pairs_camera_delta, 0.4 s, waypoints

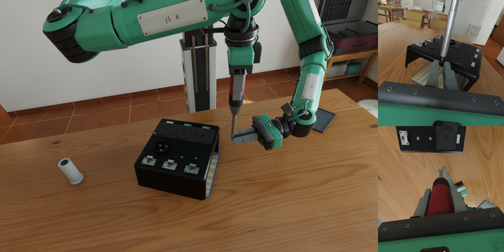R 119 -90 520, 9 74 67, 10 -68 73, 36. L 145 39 639, -97 23 -1, -17 -65 74, 9. Camera 624, -8 -74 -67

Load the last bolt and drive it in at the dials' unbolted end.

R: position x=-27 y=-23 z=+24 grip=-36 | L: position x=+26 y=-5 z=+1 grip=+5
